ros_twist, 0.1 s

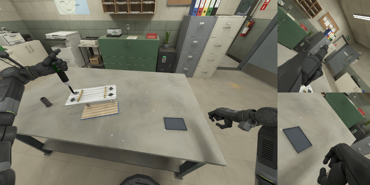R 436 -370 904, 1 0 -100, 89 46 1, 3, tips 18 34 106, 18 60 108, 7 44 74, -10 40 66, -21 39 60. L 527 463 1170, 5 -100 0, -99 -4 -11, 0, tips 65 -95 80, 22 -33 65, 5 -36 72, -11 -33 71, -28 -43 75. Base. Head 7 38. Camera 104 13 1376, 75 10 -65, 13 -99 -1

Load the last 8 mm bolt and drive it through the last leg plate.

right_twist: {linear: {x: 0.000, y: 0.000, z: 0.000}, angular: {x: 0.00, y: 0.00, z: 0.00}}
right_gripper: {position: 0.003}
right_thumb: {thumb_x: 0.000, thumb_y: 0.000, thumb_z: 0.000}
right_index: {index_x: 0.000, index_y: 0.000, index_z: 0.000}
right_middle: {middle_x: 0.000, middle_y: 0.000, middle_z: 0.000}
right_ring: {ring_x: 0.000, ring_y: 0.000, ring_z: 0.000}
right_little: {little_x: 0.000, little_y: 0.000, little_z: 0.000}
left_twist: {linear: {x: 0.001, y: -0.011, z: -0.024}, angular: {x: 0.00, y: 0.00, z: 0.00}}
left_gripper: {position: 0.001}
left_thumb: {thumb_x: 0.000, thumb_y: 0.000, thumb_z: 0.000}
left_index: {index_x: 0.000, index_y: 0.000, index_z: 0.000}
left_middle: {middle_x: 0.000, middle_y: 0.000, middle_z: 0.000}
left_ring: {ring_x: 0.000, ring_y: 0.000, ring_z: 0.000}
left_little: {little_x: 0.000, little_y: 0.000, little_z: 0.000}
cmd_vel: {linear: {x: 0.000, y: 0.000}, angular: {z: 0.00}}
head: {pan: 0.00, tilt: 0.00}
